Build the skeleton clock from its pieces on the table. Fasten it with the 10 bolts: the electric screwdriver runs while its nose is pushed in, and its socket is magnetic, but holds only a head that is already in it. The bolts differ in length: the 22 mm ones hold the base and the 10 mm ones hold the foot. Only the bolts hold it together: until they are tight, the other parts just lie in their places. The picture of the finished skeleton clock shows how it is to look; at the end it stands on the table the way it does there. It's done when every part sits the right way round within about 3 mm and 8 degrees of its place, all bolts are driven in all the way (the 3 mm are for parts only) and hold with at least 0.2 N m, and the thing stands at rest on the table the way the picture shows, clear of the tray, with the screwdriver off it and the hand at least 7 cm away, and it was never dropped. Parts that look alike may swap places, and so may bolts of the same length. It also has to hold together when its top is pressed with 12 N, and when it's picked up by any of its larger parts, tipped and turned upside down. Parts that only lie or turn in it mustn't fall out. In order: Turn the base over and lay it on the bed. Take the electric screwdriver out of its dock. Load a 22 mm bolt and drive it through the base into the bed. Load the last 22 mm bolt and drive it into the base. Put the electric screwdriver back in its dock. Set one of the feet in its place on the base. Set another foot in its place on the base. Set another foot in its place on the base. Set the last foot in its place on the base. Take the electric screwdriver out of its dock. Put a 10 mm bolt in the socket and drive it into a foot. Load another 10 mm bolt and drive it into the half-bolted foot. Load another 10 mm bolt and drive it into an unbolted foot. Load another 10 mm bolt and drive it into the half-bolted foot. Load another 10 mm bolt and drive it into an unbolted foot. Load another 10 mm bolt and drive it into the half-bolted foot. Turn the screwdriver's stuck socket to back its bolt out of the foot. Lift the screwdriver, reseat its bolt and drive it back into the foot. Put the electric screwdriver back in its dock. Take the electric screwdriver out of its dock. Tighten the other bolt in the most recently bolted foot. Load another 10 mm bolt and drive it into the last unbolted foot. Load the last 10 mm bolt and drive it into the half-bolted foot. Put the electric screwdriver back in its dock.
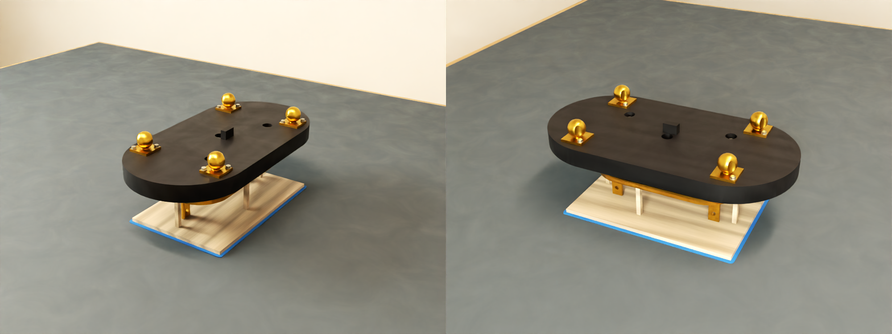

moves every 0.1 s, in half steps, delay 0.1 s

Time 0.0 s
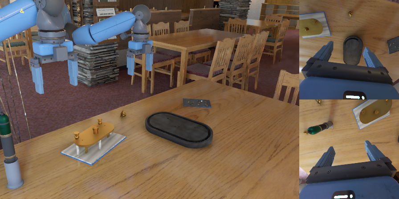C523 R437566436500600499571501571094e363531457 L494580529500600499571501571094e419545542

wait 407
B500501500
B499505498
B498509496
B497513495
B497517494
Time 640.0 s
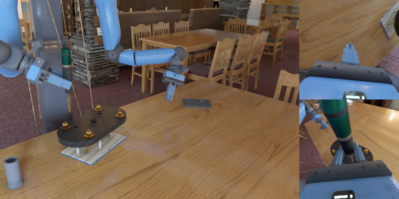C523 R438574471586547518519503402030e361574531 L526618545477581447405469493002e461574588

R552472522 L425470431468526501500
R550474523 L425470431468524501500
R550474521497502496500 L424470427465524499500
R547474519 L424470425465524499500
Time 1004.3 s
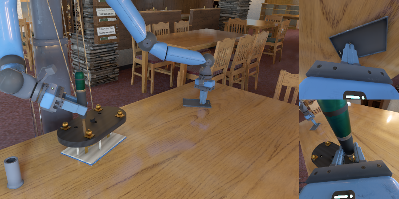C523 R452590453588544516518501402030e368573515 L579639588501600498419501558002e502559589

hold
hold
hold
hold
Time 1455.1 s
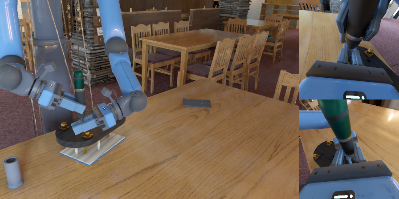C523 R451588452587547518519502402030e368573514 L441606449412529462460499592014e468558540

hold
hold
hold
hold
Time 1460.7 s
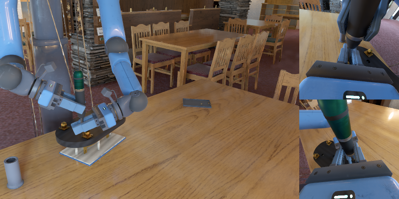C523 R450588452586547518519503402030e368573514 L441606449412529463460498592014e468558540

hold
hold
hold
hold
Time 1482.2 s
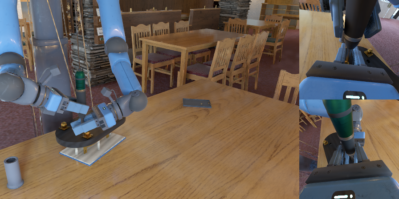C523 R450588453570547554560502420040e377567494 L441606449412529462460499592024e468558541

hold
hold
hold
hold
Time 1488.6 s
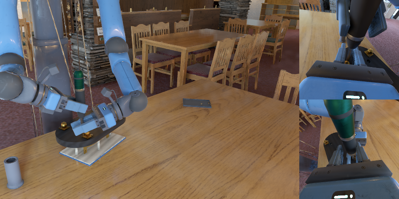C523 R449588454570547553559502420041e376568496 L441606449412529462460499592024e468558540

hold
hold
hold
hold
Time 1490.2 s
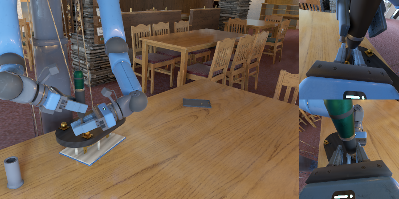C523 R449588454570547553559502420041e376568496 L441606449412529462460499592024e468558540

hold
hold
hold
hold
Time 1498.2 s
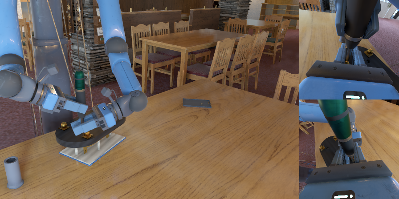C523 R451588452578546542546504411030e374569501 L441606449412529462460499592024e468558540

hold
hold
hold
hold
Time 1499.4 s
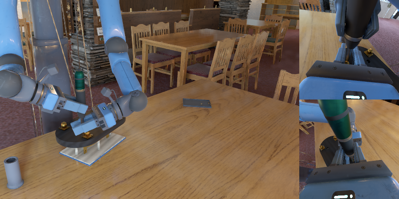C523 R451588452578546542546504411030e374569501 L441606449412529462460499592024e468558541

hold
hold
hold
hold
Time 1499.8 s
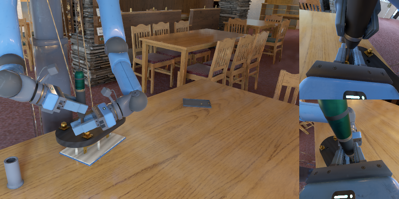C523 R451588452578546542546504411030e374569501 L441606449412529462460499592024e468558541

hold
hold
hold
hold
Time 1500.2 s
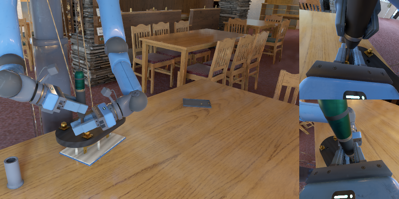C523 R451588452578546542546504411030e374569501 L441606449412529462460499592024e468558540

hold
hold
hold
hold
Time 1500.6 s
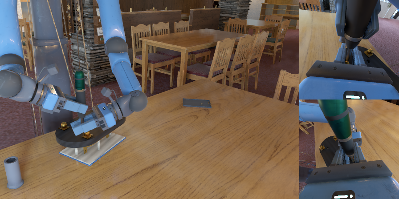C523 R451588452578546542546504411030e374569501 L441606449412529462460499592024e468558540

hold
hold
hold
hold
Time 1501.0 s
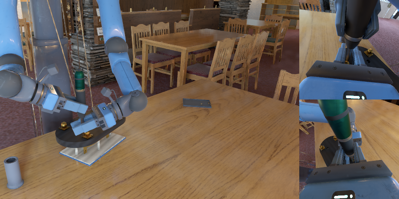C523 R451588452578546542546504411030e374569501 L441606449412529462460499592024e468558540

hold
L500498500502500502500
L500498500504500501500
L500498500
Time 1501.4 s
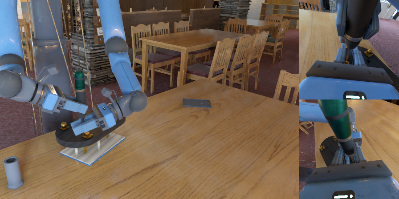C523 R451588452578546542546504411030e374569501 L441606449412529463460498592024e468558540

hold
hold
L500498500500500500476
hold
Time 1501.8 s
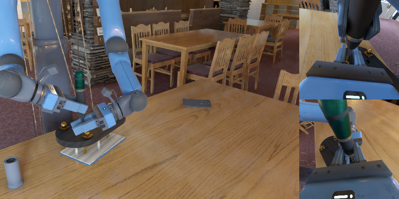C523 R451588452578546542546504411030e374569501 L441606449412530463460497592024e468558540

hold
hold
hold
L498500502500500500500
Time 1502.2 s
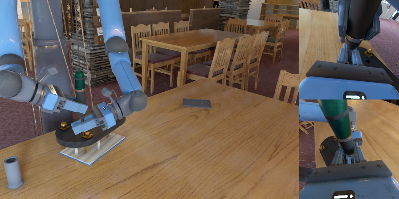C523 R451588452578546542546504411030e374569501 L441606449412530463460497592014e468558540

hold
hold
hold
hold
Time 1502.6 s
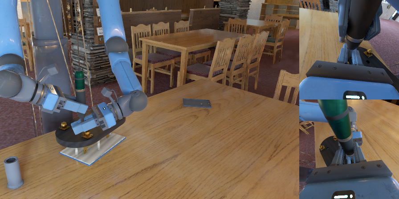C523 R451588452578546542546504411030e374569501 L441606449412530463460496592014e468558540

hold
hold
hold
hold
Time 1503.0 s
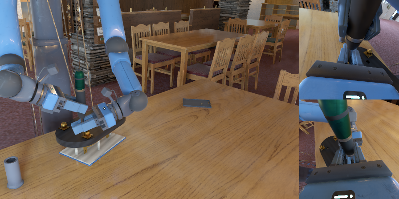C523 R451588452578546542546504411030e374569501 L441606449412530463460496592014e468558540

hold
hold
hold
hold
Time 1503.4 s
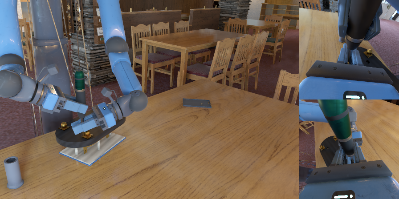C523 R451588452578546542546504411030e374569501 L441606449412530463460496592014e468558540

R498500502496500501500
R499500504494500499500
R499500506494500499500
R499500506492500499500 L500500500
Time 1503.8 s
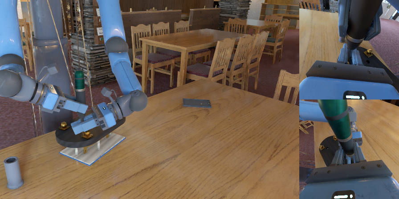C523 R451588453578547541545502411030e374570502 L441606449412530463460497592014e468558540

hold
hold
R501498504
hold
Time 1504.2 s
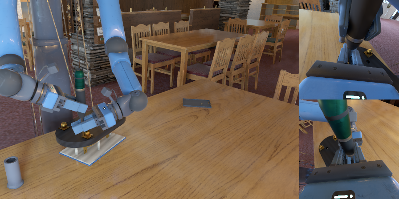C523 R451588453579547540545501411030e373570503 L441606449412529463461498592014e468558540

hold
hold
hold
hold
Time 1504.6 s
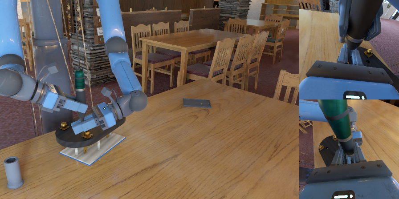C523 R451588453578547540545501411030e373570503 L441606449412529463461498592014e468558540

hold
hold
hold
R500498502498498500500
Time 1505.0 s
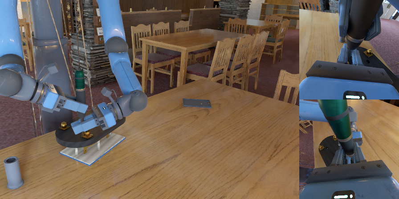C523 R451588453578547540545501411030e373570503 L441606449412529463461498592014e468558540

R500500500500498500500
R500500498502500500500
R500500498502500500500
hold
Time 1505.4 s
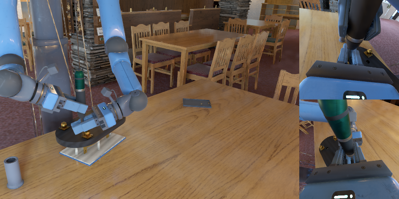C523 R451588453578547541545503411030e374570502 L441606449412530463460497592014e468558540

hold
R500500500500500500500
hold
hold
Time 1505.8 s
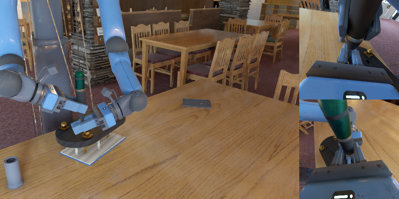C523 R451588453578547542545504411030e374570501 L441606449412530463460496592014e468557540

hold
hold
hold
hold
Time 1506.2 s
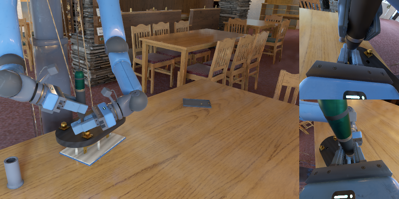C523 R451588453578547542545504411030e374570501 L441606449412530463460496592014e468557540

hold
hold
hold
hold
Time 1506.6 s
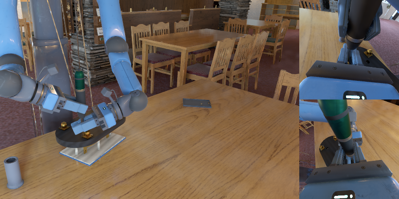C523 R451588453578547542545504411030e374570501 L441606449412530463460496592014e468557540

hold
hold
hold
hold
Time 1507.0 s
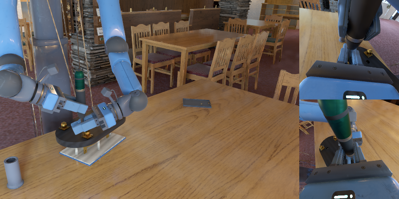C523 R451588453578547542545504411030e374570501 L441606449412530463460496592014e468557540

hold
hold
R500498500
hold
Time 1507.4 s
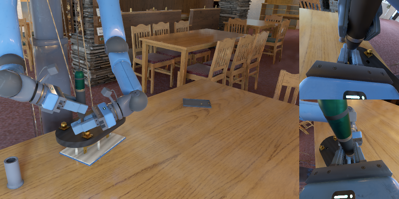C523 R451588453578547542545504411030e374570501 L441606449412530463460496592014e468557540

hold
hold
hold
hold
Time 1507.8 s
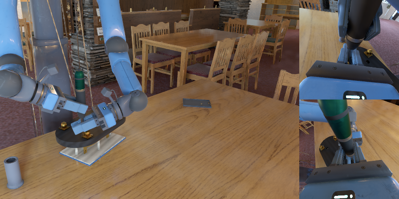C523 R451588453578547542545504411030e374570501 L441606449412530463460496592014e468557540

hold
hold
hold
hold
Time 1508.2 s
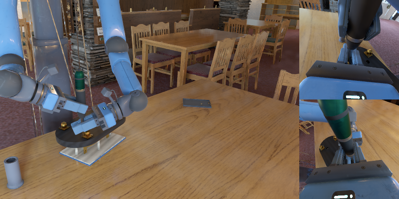C523 R451588453578547542545504411030e374570501 L441606449412530463460496592014e468557540

hold
hold
hold
hold
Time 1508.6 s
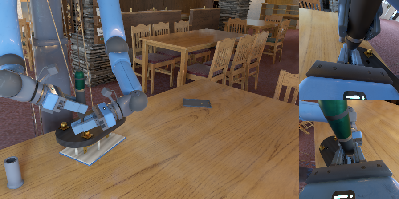C523 R451588453578547542545504411030e374570501 L441606449412530463460496592014e468557540

hold
hold
hold
hold
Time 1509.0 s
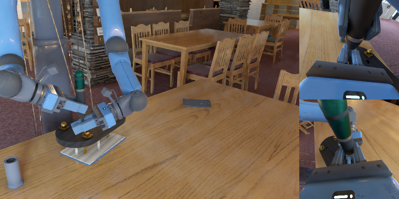C523 R451588453578547542545504411030e374570501 L441606449412530463460496592014e468557540

hold
hold
hold
hold
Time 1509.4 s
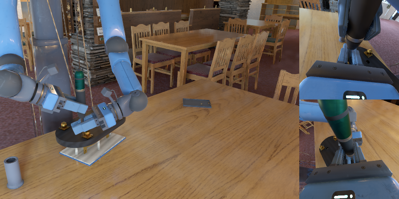C523 R451588452578547542545504411030e374570501 L441606449412530463460496592014e468557540

R500500502498500500500 L500500500498498500500
R501500504496500501500 L500500500498496500500
R499500508492500499500 L500500498496494501500
R499498508491500497500 L500500498496494499500
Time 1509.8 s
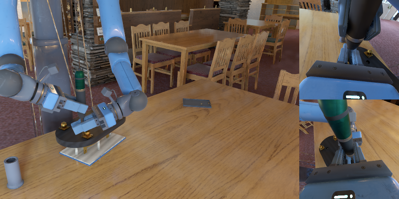C523 R451588453578547541545503411030e374570502 L441606449412529461459497591014e468558541

R499498504497498496500 L500500498500494498500
R498498498502498498500 L499500496502494500500
R501500496504500499500 L500500498504494501500
R504500497504500501500 L502500498502494502500
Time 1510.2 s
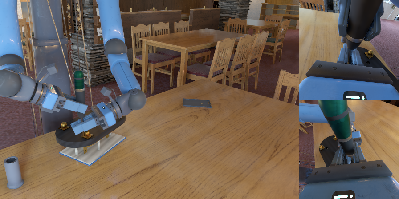C523 R451588453579546541545503411030e373570502 L441606449415530458455497589014e467560544

R504500501498500502500 L502500500498494502500
R503500506494500503500 L502498500496494503500
R499500508492500499500 L500500500496494501500
R497500507493500497500 L500500500496494499500
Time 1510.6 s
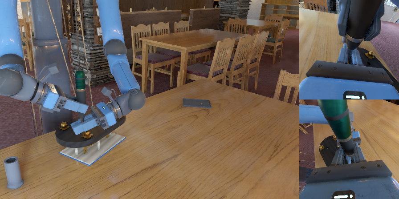C523 R451588453578548540545503411030e374570502 L442606449416529454451497587014e466561546

R496500503497498496500 L500500500500494498500
R498500498502498498500 L500500498504494499500
R501500496504500499500 L502500498504494501500
R504500497502500502500
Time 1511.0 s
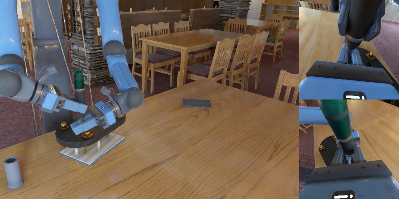C523 R450588453578546541545503411030e373570502 L442606448418530451448497585014e465563548

R505500503498500502500 L502498500498496502500
R503500506494500503500 L502498500496494503500
R499500508492500499500 L502498502496494501500
R497498507493500497500 L502498500498494498500
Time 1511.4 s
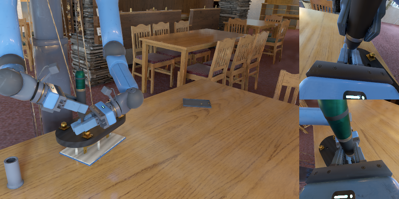C523 R451588453578548540545502411030e374570502 L442606448420528448445497583014e464564550

R496498501497498496500 L502500500500494498500
R497498496502498498500 L502500498504494499500
R501500496504500499500 L502500498504494501500
R504500497502500502500 L502500500502494502500
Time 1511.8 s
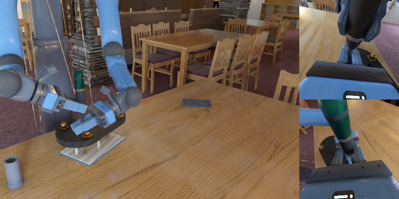C523 R451588453578547541545503411030e373570502 L442606448422530445441497581014e463565552

R502500502498500502500 L502500500498494502500
R503500506494500503500 L502500500496494503500
R499498508492500499500 L500500500496494501500
R497498507493500497500 L500500500498496498500
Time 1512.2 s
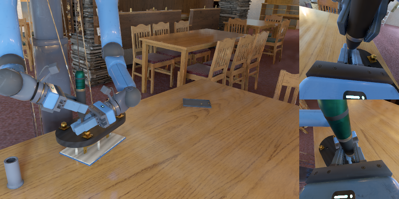C523 R451588453578548540545502411030e374570502 L442606447424528441438497578014e463566554

R496498503497498496500 L500500498500496498500
R496498499501498496500 L502500498504494499500
R499500496504498499500 L502500498504494501500
R504500497504500501500 L502500498503494504500
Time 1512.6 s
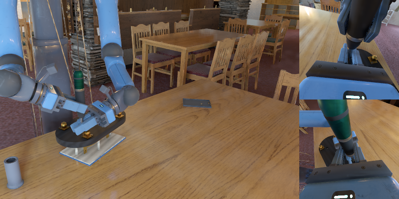C523 R450588453579546541545502411030e373570502 L442606447427530439435498576014e462567556

R504500501498500502500 L502498500501494504500
R503500506494500503500 L500498500496496503500
R499500508492500499500 L500498500496496499500
R497500509493500497500 L500498500498494498500
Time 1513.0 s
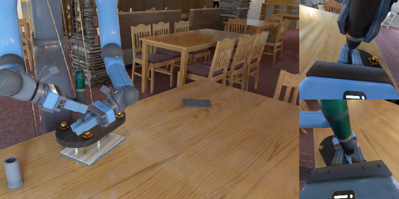C523 R451588453578548540545503411030e374570502 L443606447429528436432497574014e461568557

R497498505497498496500 L500500500502494498500
R496498501503498495500 L500500500504494499500
R500498498504498499500 L500498498504496501500
R502500498505500503500 L502498500503496504500
